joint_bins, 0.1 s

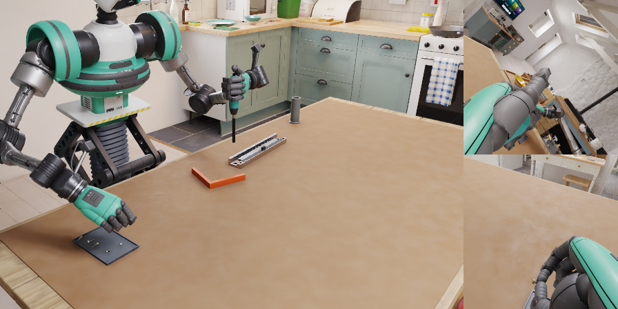R joints 19 44 -1 87 78 -60 -8, 548 -330 69, 2 49 -87, 99 13 10, 0, tips 17 40 106, 19 52 108, 7 45 63, -10 43 56, -22 41 51. L joints 20 27 3 109 114 -75 31, 428 115 316, -47 -88 3, -88 47 -3, 0, tips 65 -96 79, 22 -46 82, 5 -44 82, -11 -38 79, -29 -51 78. Torso joints 237. Base. Camera 1334 -843 658, -60 69 -41, 75 66 1

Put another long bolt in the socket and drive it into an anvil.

127 125 129 129 133 127 131 0 128 128 128 128 128 128 128 128 128 128 128 128 128 128 128 137 123 117 126 124 131 132 0 128 128 128 128 128 128 128 128 128 128 128 128 128 128 128 128 128 128 128
